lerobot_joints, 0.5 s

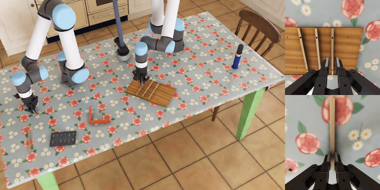R joints -78 2 143 145 90 -121, 264 -724 786, 0 -1 -100, -69 73 -1, 9. L joints 40 17 115 132 90 -12, 367 -13 827, 0 0 -100, -78 -62 0, 16. Camera 1603 -565 2151, -62 28 -73, 42 91 -1
{"right_j1.pos": -77.5, "right_j2.pos": 1.7, "right_j3.pos": 143.2, "right_j4.pos": 144.9, "right_j5.pos": 89.9, "right_j6.pos": -121.0, "right_grip.pos": 11, "left_j1.pos": 40.1, "left_j2.pos": 16.8, "left_j3.pos": 115.3, "left_j4.pos": 132.2, "left_j5.pos": 90.2, "left_j6.pos": -11.6, "left_grip.pos": 19}

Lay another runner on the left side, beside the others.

{"right_j1.pos": -77.4, "right_j2.pos": -0.7, "right_j3.pos": 142.4, "right_j4.pos": 141.6, "right_j5.pos": 89.9, "right_j6.pos": -120.9, "right_grip.pos": 0, "left_j1.pos": 39.2, "left_j2.pos": 15.2, "left_j3.pos": 114.6, "left_j4.pos": 129.7, "left_j5.pos": 89.4, "left_j6.pos": -11.7, "left_grip.pos": 19}
